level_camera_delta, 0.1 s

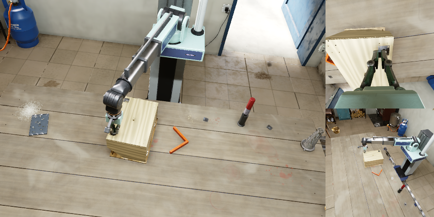R -145 1146 834, -1 100 0, -98 -1 19, 7. Base. Camera 1339, 6 75 65, 100 -8 0

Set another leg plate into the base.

R499509499500500500493
